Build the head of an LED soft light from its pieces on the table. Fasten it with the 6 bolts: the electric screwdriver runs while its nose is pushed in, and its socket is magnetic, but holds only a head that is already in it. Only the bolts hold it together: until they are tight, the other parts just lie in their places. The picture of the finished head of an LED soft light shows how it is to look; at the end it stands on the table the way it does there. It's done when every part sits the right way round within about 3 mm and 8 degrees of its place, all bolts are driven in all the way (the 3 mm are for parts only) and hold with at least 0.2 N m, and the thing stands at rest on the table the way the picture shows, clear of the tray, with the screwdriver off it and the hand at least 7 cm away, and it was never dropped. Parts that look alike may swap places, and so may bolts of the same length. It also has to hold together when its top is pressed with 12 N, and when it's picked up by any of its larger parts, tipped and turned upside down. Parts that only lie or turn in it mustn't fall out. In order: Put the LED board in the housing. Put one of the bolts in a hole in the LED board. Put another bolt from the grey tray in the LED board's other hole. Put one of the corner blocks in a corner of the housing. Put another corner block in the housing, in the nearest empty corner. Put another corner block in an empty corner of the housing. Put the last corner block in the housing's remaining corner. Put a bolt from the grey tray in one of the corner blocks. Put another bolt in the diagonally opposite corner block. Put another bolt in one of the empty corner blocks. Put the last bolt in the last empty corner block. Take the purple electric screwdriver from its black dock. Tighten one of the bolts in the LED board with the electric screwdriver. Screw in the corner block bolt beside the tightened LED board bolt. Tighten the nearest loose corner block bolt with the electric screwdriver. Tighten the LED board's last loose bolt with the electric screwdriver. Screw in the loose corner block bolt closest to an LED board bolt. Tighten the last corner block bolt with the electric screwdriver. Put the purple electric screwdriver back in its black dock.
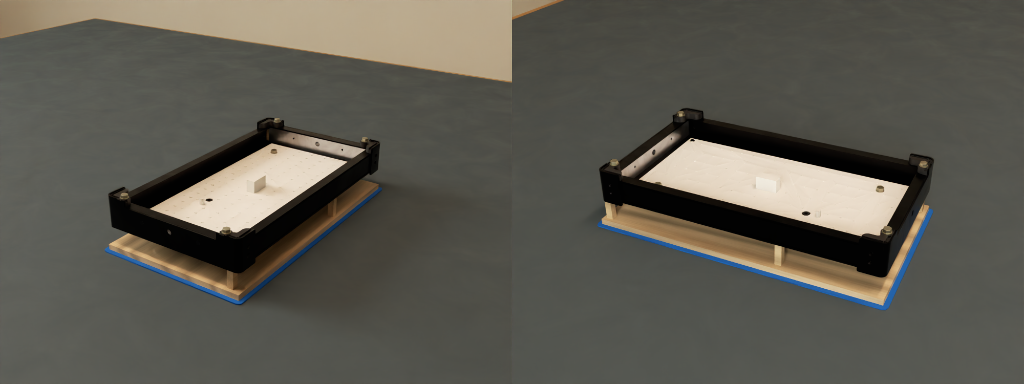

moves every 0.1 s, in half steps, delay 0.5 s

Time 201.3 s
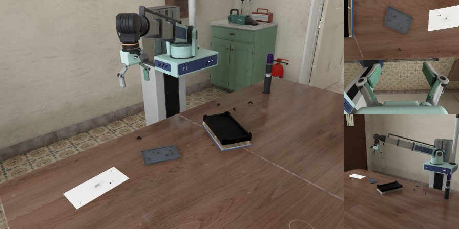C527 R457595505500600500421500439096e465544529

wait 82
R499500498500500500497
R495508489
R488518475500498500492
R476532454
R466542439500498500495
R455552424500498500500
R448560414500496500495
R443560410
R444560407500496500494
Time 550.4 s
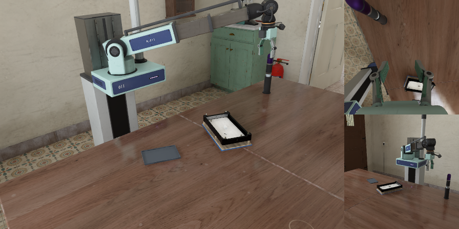C527 R617597603505600501549499413064e589546604

R536500585499502503500
R529504568
R521510543
R512514525
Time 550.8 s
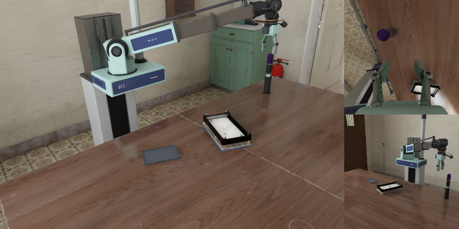C527 R626597623502600500548499412062e601545622

hold
hold
hold
hold
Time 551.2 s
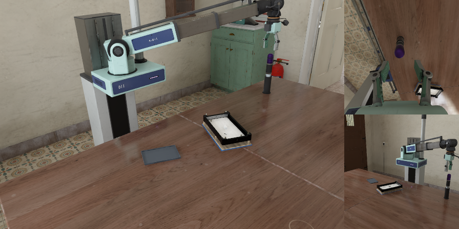C527 R632598636500600499547499412062e607546634

hold
hold
hold
hold
hold
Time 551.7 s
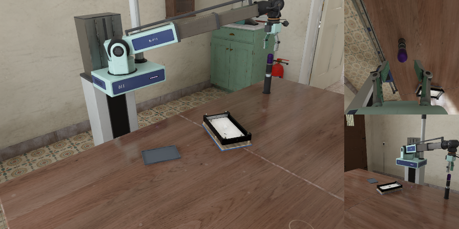C527 R632599637501600500547500412062e608547635

R500500500500500500497
R502508499
R504522498500500500494
R505540497
R505552497501500502497
R504560498
R502562499
R499566498
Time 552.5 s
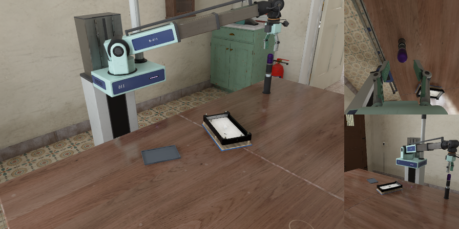C527 R633600637501600500547500412056e608548635

R498564496500500500495
R498560496
R496552497
R497542499
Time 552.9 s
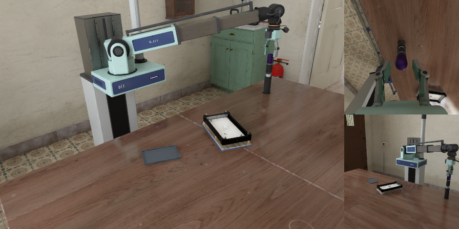C527 R633610637500600500547500412053e609557634

R498534501
R500522500
R500512500499500498503
R500504500499500498503
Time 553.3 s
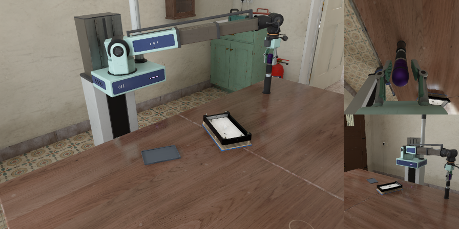C527 R633621637500600500547500412048e608566634

R500500500500500500503
R500500500500500500495
hold
hold
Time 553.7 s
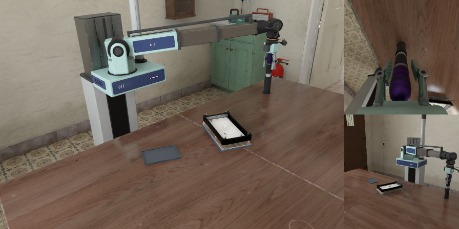C527 R633626637500600500547500412048e608570634

hold
hold
hold
hold
